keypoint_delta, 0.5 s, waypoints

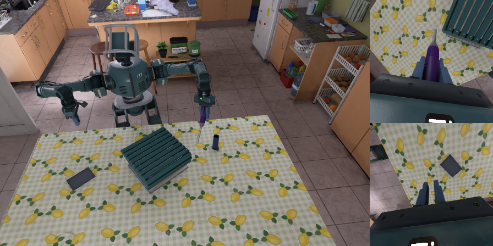R -623 932 982, 0 100 0, 15 0 -99, 14. L 94 900 988, 3 95 -30, -71 23 66, 31. Base. Camera 1283, -1 70 72, 100 2 0

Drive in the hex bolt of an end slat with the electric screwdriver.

R500500500 L461500473548493485481503513
